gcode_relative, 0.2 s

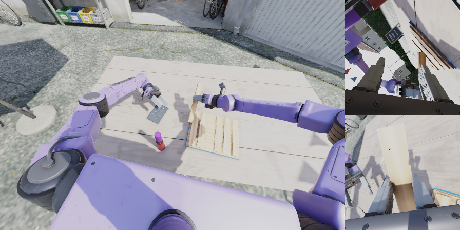R 583 -34 912, 44 70 -56, 37 -72 -59, 37. L 499 163 902, -54 -80 -24, 69 -27 -67, 64. Base. Camera 116 15 1468, 49 11 -86, 22 -97 0

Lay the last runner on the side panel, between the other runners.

T1 G91 G1 X1.4 Y-16.9 Z-13.1 A-6.1 B4.4 C-2.0 S0.2
T2 G91 G1 X-6.4 Y3.7 Z-8.8 A4.8 B-4.5 C-4.6 S24.0
